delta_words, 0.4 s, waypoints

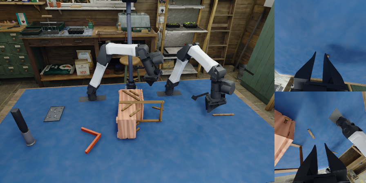R 106 562 952, 42 90 9, 50 -31 81, 27. L 459 660 805, 20 98 -7, 4 6 100, 26. Camera 744, 1 55 83, 100 -2 0

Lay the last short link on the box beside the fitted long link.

R right 41 down 117 near 41 tipnear 15 ccw 9 tipleft 8 L right 117 down 20 away 44 tipaway 4 ccw 7 tipright 7
